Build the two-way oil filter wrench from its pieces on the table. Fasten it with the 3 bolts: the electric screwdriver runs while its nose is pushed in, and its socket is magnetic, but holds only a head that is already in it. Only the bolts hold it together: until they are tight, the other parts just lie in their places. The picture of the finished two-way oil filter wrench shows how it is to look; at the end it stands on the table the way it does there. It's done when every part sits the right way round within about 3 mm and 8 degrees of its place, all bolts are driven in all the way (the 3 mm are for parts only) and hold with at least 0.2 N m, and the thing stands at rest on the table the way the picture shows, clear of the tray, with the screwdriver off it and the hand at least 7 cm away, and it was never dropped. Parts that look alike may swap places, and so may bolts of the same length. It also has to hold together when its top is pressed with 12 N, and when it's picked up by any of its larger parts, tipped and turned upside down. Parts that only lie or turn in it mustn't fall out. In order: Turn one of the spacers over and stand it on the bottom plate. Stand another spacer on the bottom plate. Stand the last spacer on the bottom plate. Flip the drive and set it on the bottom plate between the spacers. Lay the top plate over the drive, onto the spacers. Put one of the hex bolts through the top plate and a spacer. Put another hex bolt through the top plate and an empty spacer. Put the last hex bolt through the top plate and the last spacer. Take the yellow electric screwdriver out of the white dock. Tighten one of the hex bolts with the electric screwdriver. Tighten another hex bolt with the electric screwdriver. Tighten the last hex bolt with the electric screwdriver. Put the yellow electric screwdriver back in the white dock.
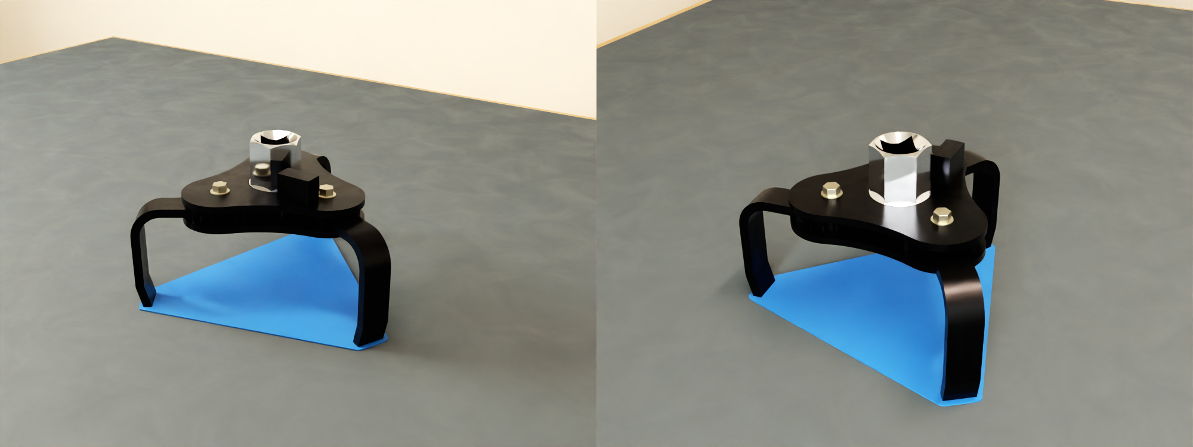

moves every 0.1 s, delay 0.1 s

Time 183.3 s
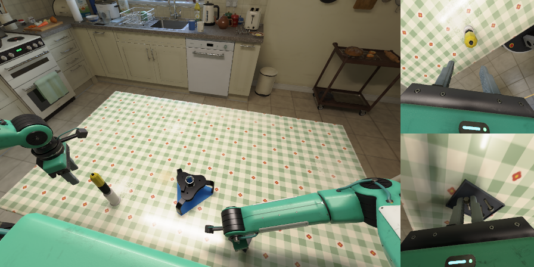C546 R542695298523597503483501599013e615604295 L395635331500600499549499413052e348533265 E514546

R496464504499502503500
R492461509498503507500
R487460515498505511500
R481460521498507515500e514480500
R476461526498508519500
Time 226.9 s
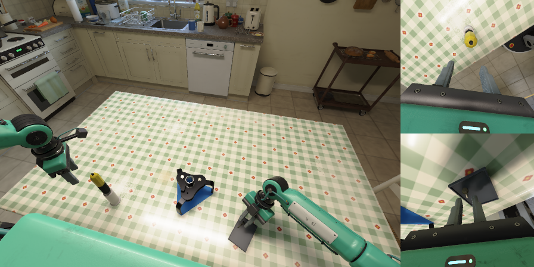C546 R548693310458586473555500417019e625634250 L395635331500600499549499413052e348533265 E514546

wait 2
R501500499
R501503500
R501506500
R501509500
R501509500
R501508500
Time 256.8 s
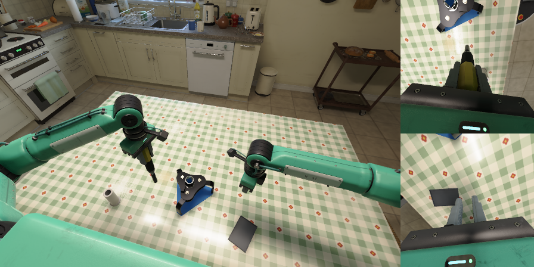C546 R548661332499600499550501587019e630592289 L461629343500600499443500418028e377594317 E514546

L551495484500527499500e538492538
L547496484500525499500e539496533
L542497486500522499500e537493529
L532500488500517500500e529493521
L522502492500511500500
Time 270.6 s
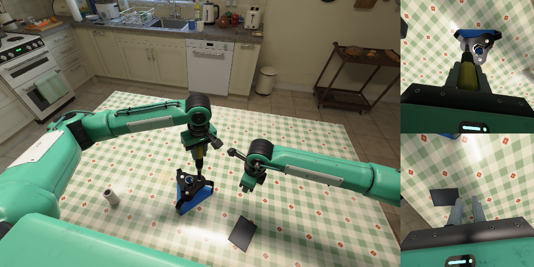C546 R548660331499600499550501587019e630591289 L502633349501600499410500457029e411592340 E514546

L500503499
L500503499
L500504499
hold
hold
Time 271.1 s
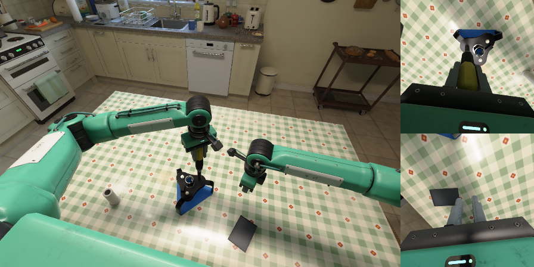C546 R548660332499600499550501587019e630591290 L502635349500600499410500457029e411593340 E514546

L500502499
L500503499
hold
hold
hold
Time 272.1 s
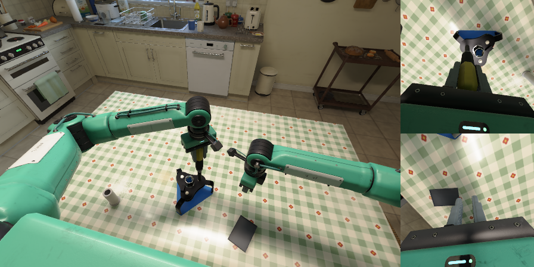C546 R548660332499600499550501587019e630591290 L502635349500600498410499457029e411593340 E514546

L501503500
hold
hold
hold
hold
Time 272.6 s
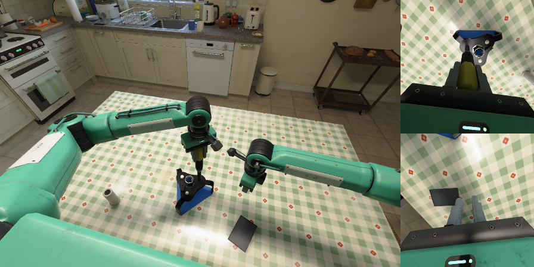C546 R548660332499600499550501587019e630591290 L502635349500600498410499457029e411593340 E514546

hold
L501503497
hold
hold
hold
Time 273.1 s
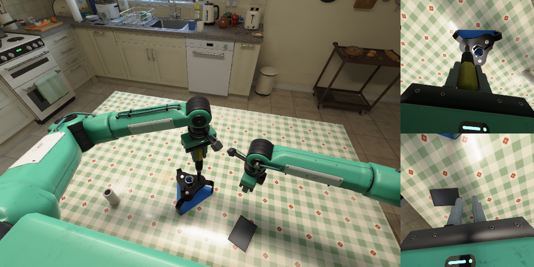C546 R548660332499600499550501587019e630591290 L502635349499600499410499457029e411593340 E514546

hold
Le503516494
hold
hold
hold
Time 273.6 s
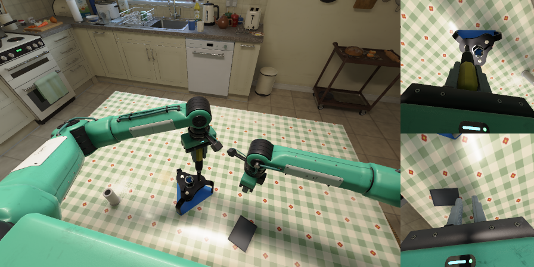C546 R548660332499600499550501587019e630591290 L502635350500600499410499457029e412596339 E514546

hold
hold
hold
hold
hold
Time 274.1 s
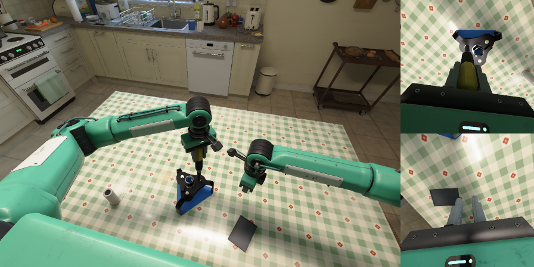C546 R548660332499600499550501587019e630591290 L502635350500600499410499457029e412596339 E514546

hold
hold
hold
hold
L501501499
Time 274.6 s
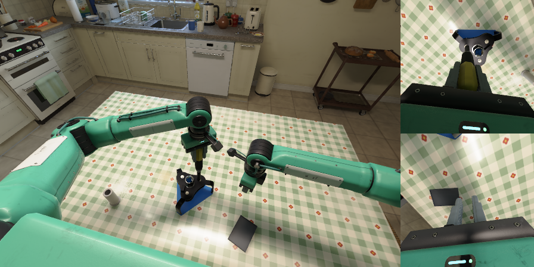C546 R548660332499600499550501587019e630591290 L502635350500600500410500457029e412596339 E514546

L501497497
L499492498
L499488499e501489505
L500485499e500484506
L500486498e499483506
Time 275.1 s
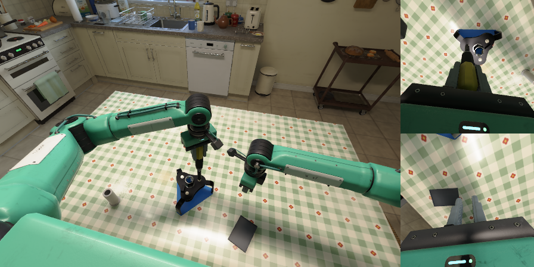C546 R548660331499600499550501587019e630591289 L502631349501600499410500457028e411593339 E514546

L500491498
hold
hold
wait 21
L500500499
L500503499
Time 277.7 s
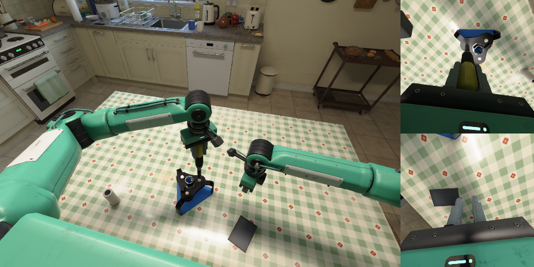C546 R548660331499600499550501587019e630591289 L502630349501600499410500457028e411590340 E514546

L500506499
L500506499
L500505499
L500504498
L500504498
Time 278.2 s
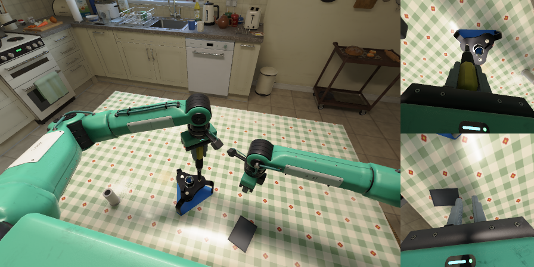C546 R548660331499600499550501587019e630591289 L502633349501600499410500457028e411592340 E514546

L500504499
L500503499
L500504499
hold
hold
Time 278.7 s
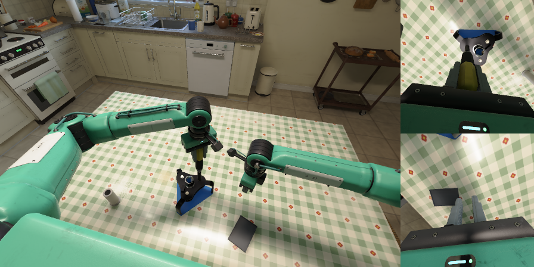C546 R548660332499600499550501587019e630592289 L502635349500600499410500457028e411593340 E514546

hold
L500500498
L500501498
L500502498
L500502499
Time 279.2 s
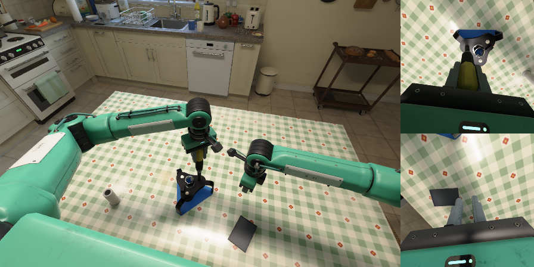C546 R548660332499600499550501587019e630592289 L502636349500600499410500457028e411593339 E514546

L500502499
L500502499
L500503499
hold
hold
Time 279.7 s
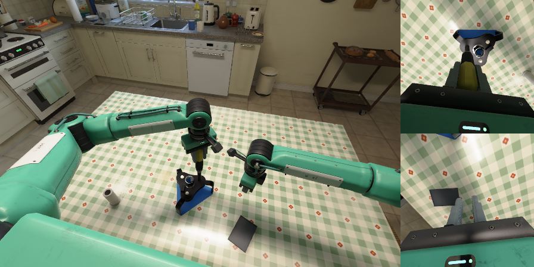C546 R548660332499600499550501587019e630592289 L502637349500600499410500457028e411593339 E514546

hold
L500502498
L500503498
hold
hold
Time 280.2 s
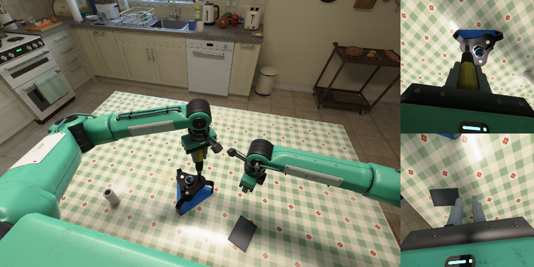C546 R548661332499600499550501587019e630592289 L502637349500600499410500457028e411594339 E514546

hold
L500502499
hold
hold
hold
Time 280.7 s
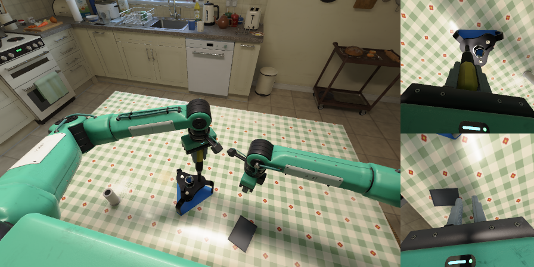C546 R548660332499600499550501587019e630592289 L503637349500600499410500457028e411594339 E514546

hold
Le503516495
L500502499
hold
hold
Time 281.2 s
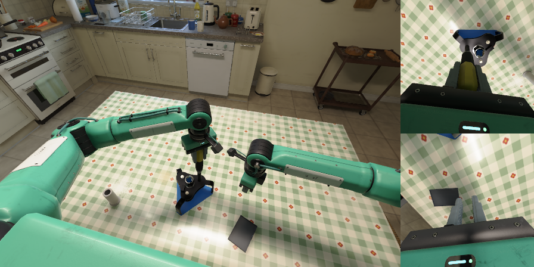C546 R548660332499600499550501587019e630591289 L502637349500600499410500457028e411597338 E514546

L500502498
L500503498
hold
hold
hold
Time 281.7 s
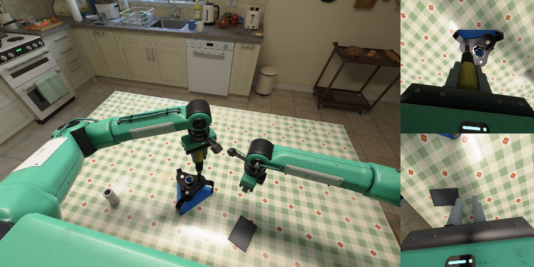C546 R548660332499600499550501587019e630591290 L502637349500600499410500457029e411597338 E514546

L500503499
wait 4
L500503499
hold
hold
L501500498
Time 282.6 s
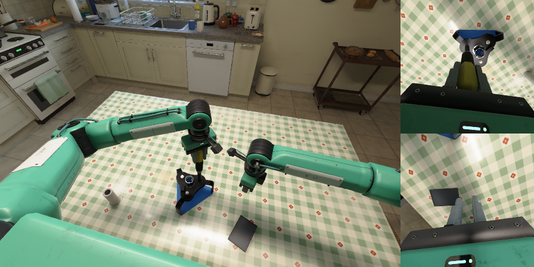C546 R548660332499600499550501587019e630591290 L502638349500600499410500457029e411597338 E514546

L500497498
L500492498
L500488499
L500482499
L498481501e499482506
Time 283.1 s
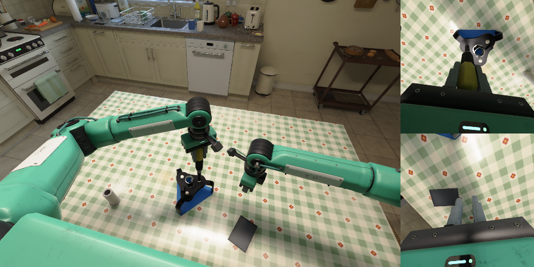C546 R548660331499600499550501587019e630591289 L502633349501600499410500457029e412596338 E514546

L494484507e493477506
L488488512
L481493515
L476496514
L473498508
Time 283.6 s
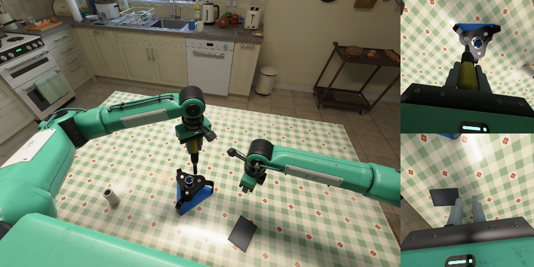C546 R548660331499600499550501587019e630591289 L495629355501600499410500457029e405589338 E514546

L473499499
L476500493
L480500491
L487500492
L493499494
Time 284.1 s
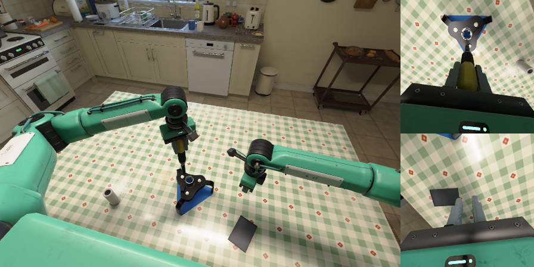C546 R548660331499600499550501587019e630591289 L484630353501600499410500457029e394588333 E514546

hold
hold
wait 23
L500501498
L499504498
L499506498
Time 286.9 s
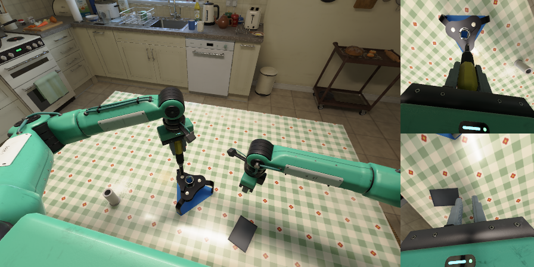C546 R548660331499600499550501587019e630591289 L483631353501600499410500457029e393588332 E514546

L500506498
L500505498
L500504499
L500504499
L501504499
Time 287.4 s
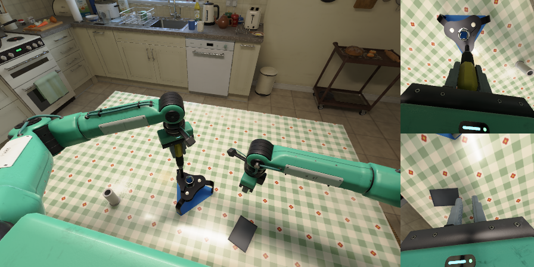C546 R548660331499600499550501587019e630591289 L483634353501600499410500457029e393589332 E514546

L501504498
hold
hold
L500500498
L500501498
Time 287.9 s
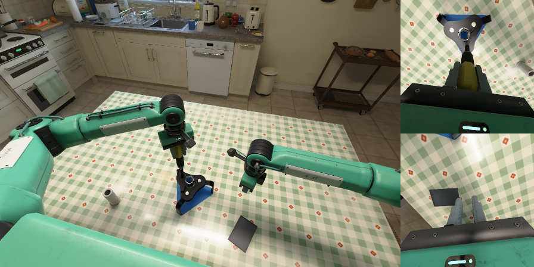C546 R548660331499600499550501587019e630591289 L483635353501600499410500457029e393590332 E514546

L500502498
hold
L500502499
L500502499
L500503499
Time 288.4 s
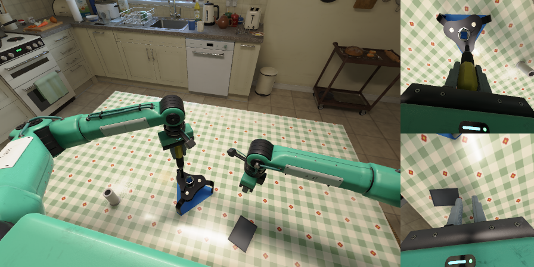C546 R548660332499600499550501587019e630591289 L483636353501600499410500457029e393590332 E514546

hold
hold
hold
L500502498
hold
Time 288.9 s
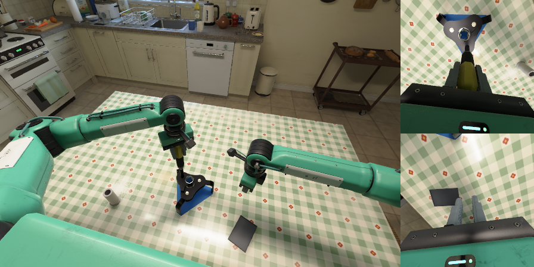C546 R548660332499600499550501587019e630591289 L483636353501600499410500457029e393590332 E514546

L500503498
hold
hold
hold
hold
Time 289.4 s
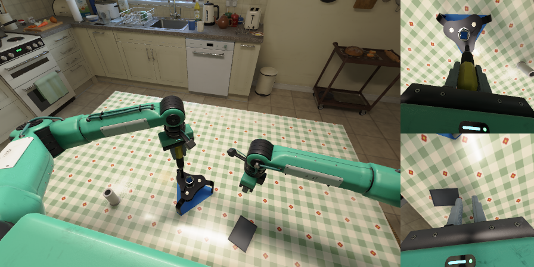C546 R548660332499600499550501587019e630591289 L483637353501600499410500457029e393590332 E514546

hold
hold
hold
hold
Le505520495
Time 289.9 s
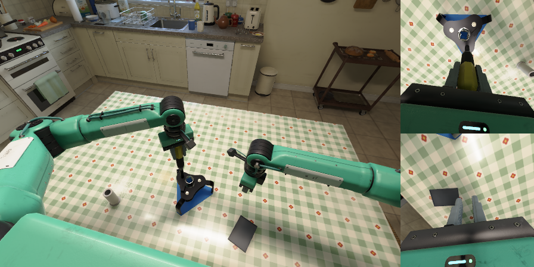C546 R548660332499600499550501587019e630591289 L483637353501600499410500457029e393590332 E514546

L500502498
hold
hold
hold
L500502499
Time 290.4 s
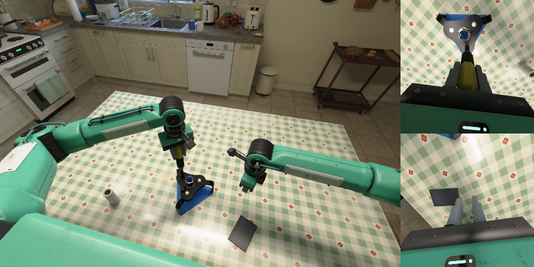C546 R548660332499600499550501587019e630591289 L483637353501600500410501457029e394595330 E514546

L500503499
hold
L501502498
hold
L500502498
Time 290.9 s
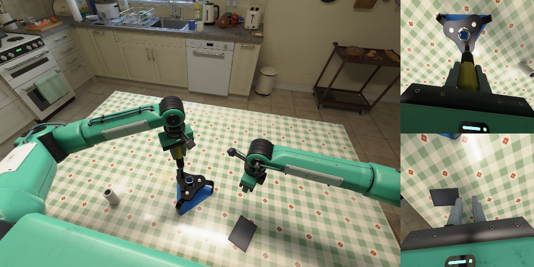C546 R548660332499600499550501587019e630591289 L483637353501600499410500457029e394595330 E514546

L500503498
L500504498
L500502498
hold
L500502499
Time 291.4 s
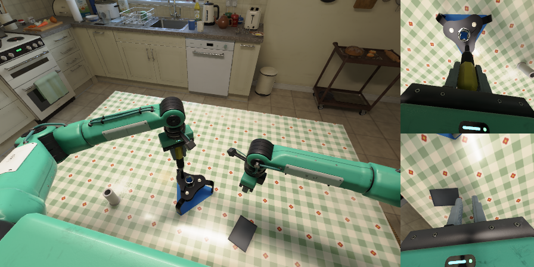C546 R548660332499600499550501587019e630591290 L483637353501600499410500457029e394595330 E514546

L500503499
hold
hold
L500503498
hold
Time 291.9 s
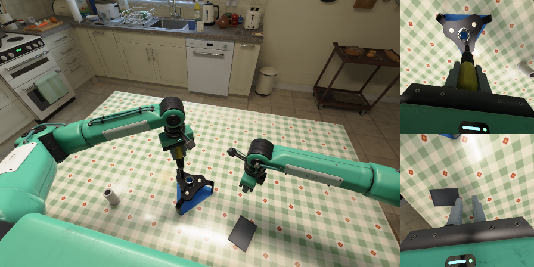C546 R548660332499600499550501587019e630591290 L483638353501600499410500457029e394595330 E514546

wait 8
L500502498
L500500498
L500497498
L500492499
L499488499
L497481498499499500500
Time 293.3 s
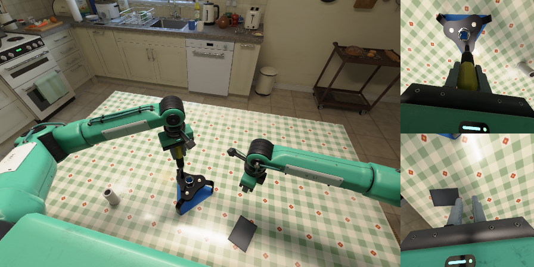C546 R548660331499600499550501587019e630591289 L483636353501600499410500457029e394594330 E514546

L491480495500495500500
L480484494500488500500
L467490492500481500500
L455494490500475500500
L448498487500471500500
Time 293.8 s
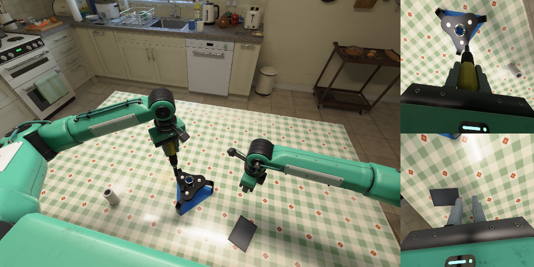C546 R548660331499600499550501587019e630591289 L473629350501600499420500440029e382590323 E514546

L446500486500469501500
L446500486500469501500
L446499487500469500500
L446499487500468500500
L446499487500468501500
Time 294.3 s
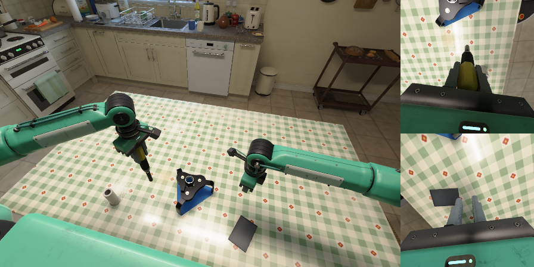C546 R548660332499600499550501587019e630591289 L445630344502600500464501407029e359578300 E514546

L446499487499469501500
L446499487500469500500
L448500487500470500500
L452500488500472501500
L460500491500477501500
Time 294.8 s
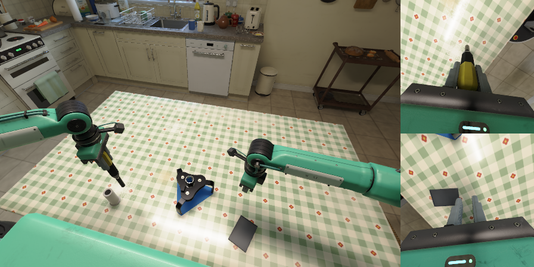C546 R548660332499600499550501587019e631591290 L417631338502600500519500402029e347554276 E514546

L470500493500483500500
L481501495500489500500
L490501496500494500500
L496500497500497501500
L499499498
